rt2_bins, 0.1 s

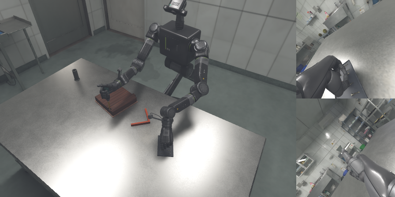R 763 23 225, 64 77 4, 77 -64 6, 0, tips 67 94 79, 22 48 75, 5 42 72, -11 39 70, -29 45 73. L 684 433 13, 4 3 -100, -77 -63 -5, 0, tips 18 -39 107, 19 -52 108, 6 -45 64, -10 -42 57, -22 -42 52. Base. Camera 1249 845 1059, -53 -51 -68, -69 72 1

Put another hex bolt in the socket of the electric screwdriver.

0 128 128 128 128 128 128 255 128 128 128 128 128 128 128 128 128 128 128 128 128 128 128 128 128 128 128 128 128 254 128 128 128 128 128 128 128 128 128 128 128 128 128 128 128 128 128 128
